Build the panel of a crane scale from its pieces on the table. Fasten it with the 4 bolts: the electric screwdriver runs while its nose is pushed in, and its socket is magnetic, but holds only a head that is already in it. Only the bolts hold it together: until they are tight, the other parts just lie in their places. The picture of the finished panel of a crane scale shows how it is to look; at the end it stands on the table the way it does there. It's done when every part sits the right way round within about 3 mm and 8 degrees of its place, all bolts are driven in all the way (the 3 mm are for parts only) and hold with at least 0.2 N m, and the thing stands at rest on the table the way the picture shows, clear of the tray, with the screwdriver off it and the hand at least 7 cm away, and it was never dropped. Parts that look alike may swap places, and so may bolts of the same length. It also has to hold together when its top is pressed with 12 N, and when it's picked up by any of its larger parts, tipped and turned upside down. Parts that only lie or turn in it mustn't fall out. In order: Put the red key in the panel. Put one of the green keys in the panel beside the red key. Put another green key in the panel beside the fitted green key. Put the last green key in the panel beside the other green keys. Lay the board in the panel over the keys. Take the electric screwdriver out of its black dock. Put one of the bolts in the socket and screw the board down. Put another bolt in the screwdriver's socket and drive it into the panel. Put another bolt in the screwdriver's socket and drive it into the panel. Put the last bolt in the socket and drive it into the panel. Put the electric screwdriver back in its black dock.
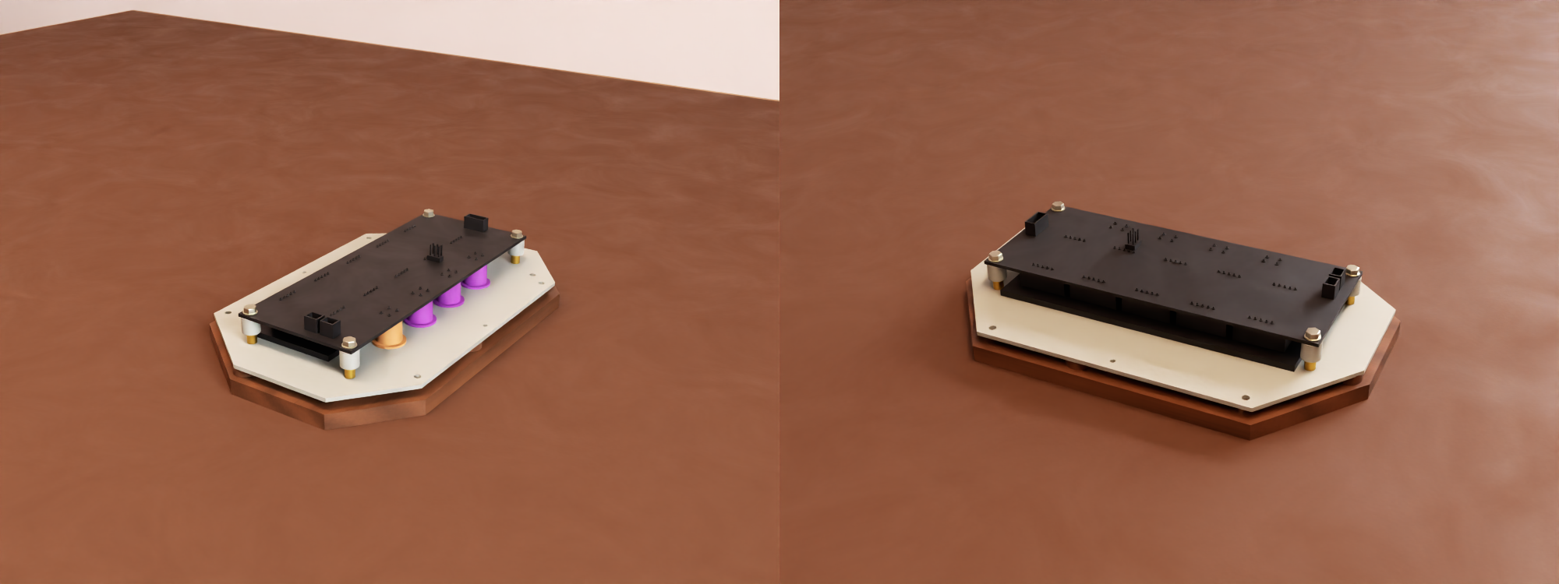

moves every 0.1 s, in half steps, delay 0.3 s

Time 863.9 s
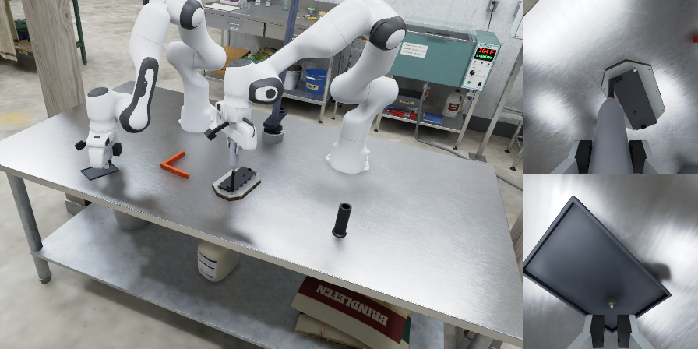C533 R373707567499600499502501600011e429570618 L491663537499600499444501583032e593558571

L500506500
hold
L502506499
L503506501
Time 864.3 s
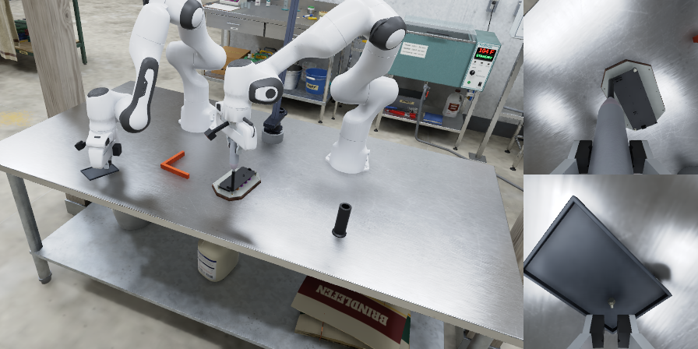C533 R373707567499600499502501600011e429570618 L491663537499600499444501583032e593558571

hold
L501506502
hold
hold
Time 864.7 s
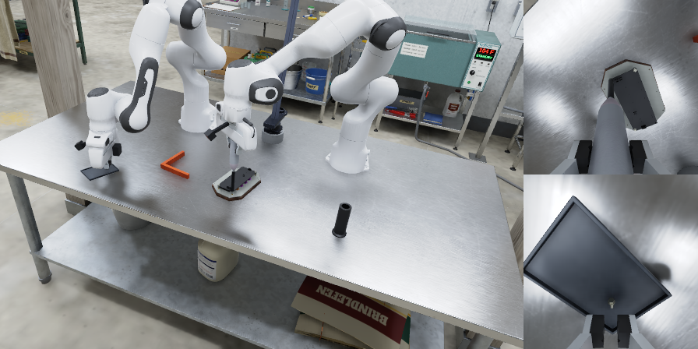C533 R373707567499600499502501600011e429570618 L492663537499600499444500583032e593558571

hold
hold
L503508501
hold
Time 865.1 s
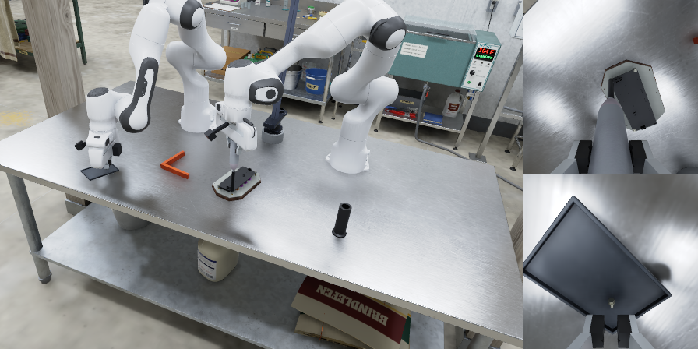C533 R373707567499600499502501600011e429570618 L492663537499600499444501583032e593558571

hold
hold
hold
hold
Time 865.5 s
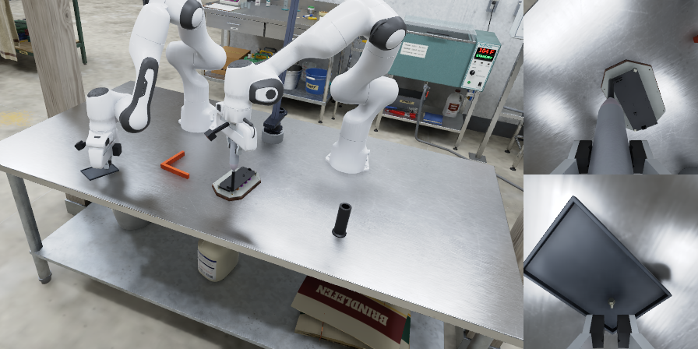C533 R373707567499600499502501600011e429570618 L492663537499600499444500583032e593558571

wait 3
L500504500
L500502500
L501500502
L503498501
L501498502
L500500500
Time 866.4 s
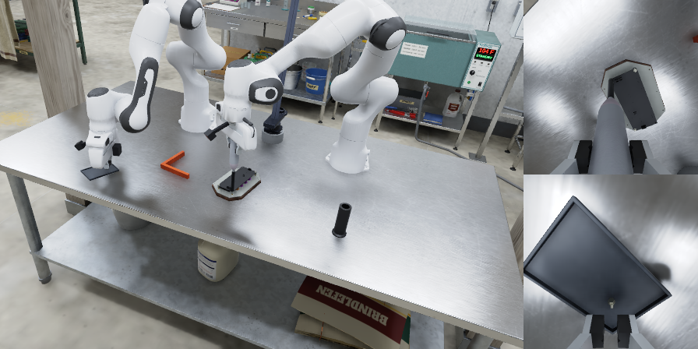C533 R373707567499600499502501600011e429570618 L492663537499600499444500583032e593558571

hold
hold
hold
hold
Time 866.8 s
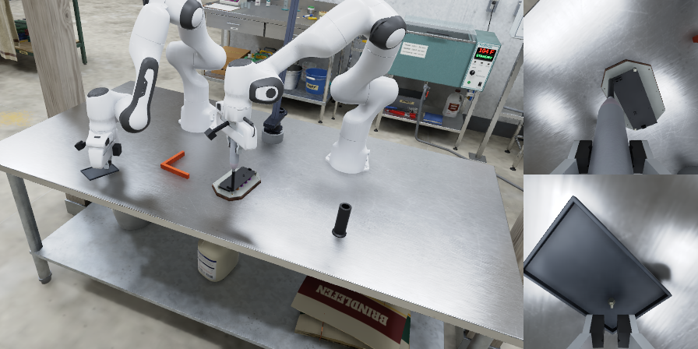C533 R373707567499600499502501600011e429570618 L492663537499600499444501583032e593558571

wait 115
R500502500500500500503
R503506501500496500500
R505510502502490499500
R505510502502490499496
R505510502
R503508501
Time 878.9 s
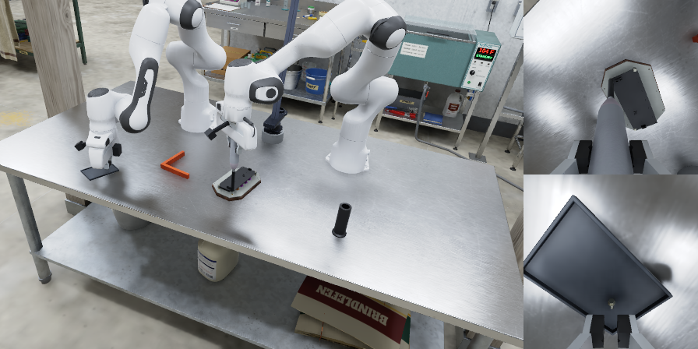C533 R373708567499600499501501600014e429570618 L492663537499600499444500583032e593558571

R500506500
R500504500
R500504500
hold
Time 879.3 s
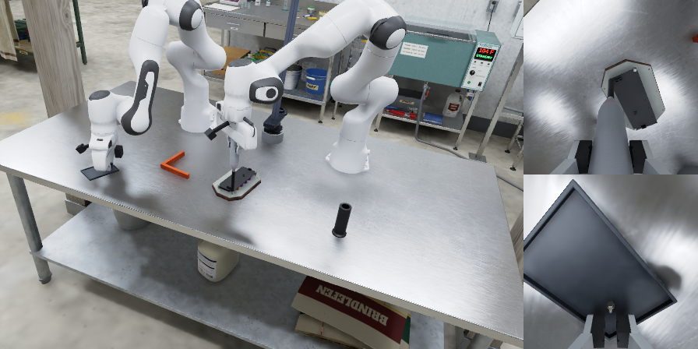C533 R374710567499600500496500600010e429571617 L492663537499600499444500583032e593558571

R498502501
hold
hold
R500502500498500501490
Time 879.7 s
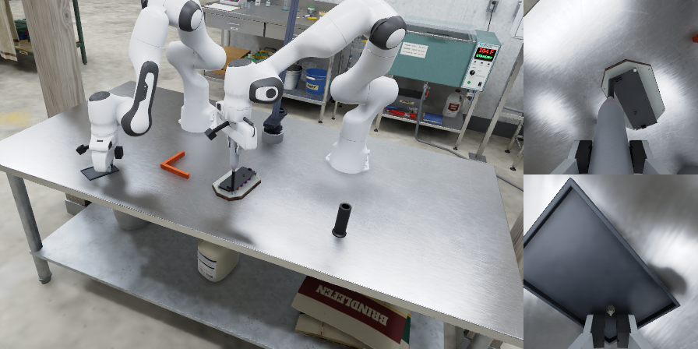C533 R374711567499600500496500600010e428572616 L492663537499600499444500583032e593558571

hold
hold
hold
hold
hold
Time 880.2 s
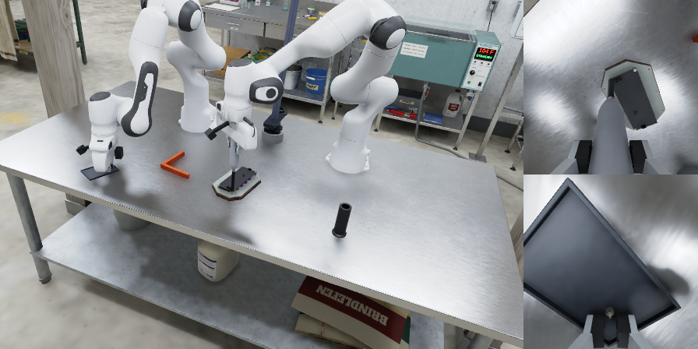C533 R374711567499600499496501600009e428572616 L492663537499600499444500583032e593558571

hold
hold
hold
hold
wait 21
